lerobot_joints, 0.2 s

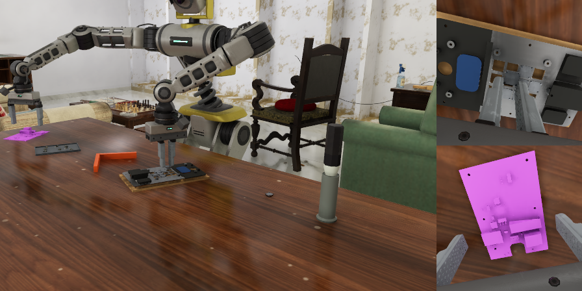R joints 94 56 -125 59 -70 65 -32, 492 -492 816, 1 1 -100, 48 -88 -1, 110. L joints 99 51 -126 100 -89 60 116, 434 271 810, 0 0 -100, 93 -36 0, 16. Torso joints 385. Base. Camera 1199 1130 1194, -73 -63 -28, -66 75 2
{"right_j1.pos": 94.3, "right_j2.pos": 56.4, "right_j3.pos": -125.2, "right_j4.pos": 58.5, "right_j5.pos": -69.7, "right_j6.pos": 64.8, "right_j7.pos": -31.8, "right_grip.pos": 100, "left_j1.pos": 99.4, "left_j2.pos": 50.8, "left_j3.pos": -126.4, "left_j4.pos": 100.3, "left_j5.pos": -88.9, "left_j6.pos": 60.3, "left_j7.pos": 116.1, "left_grip.pos": 15, "t1.pos": 385.5, "forward.pos": 0.0, "left.pos": 0.0, "turn_left.pos": 0.0}

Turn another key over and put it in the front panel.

{"right_j1.pos": 94.3, "right_j2.pos": 56.4, "right_j3.pos": -125.2, "right_j4.pos": 58.5, "right_j5.pos": -69.7, "right_j6.pos": 64.8, "right_j7.pos": -31.8, "right_grip.pos": 100, "left_j1.pos": 97.6, "left_j2.pos": 50.1, "left_j3.pos": -126.6, "left_j4.pos": 99.2, "left_j5.pos": -89.9, "left_j6.pos": 58.8, "left_j7.pos": 116.6, "left_grip.pos": 9, "t1.pos": 385.6, "forward.pos": -0.1, "left.pos": 0.0, "turn_left.pos": 0.0}
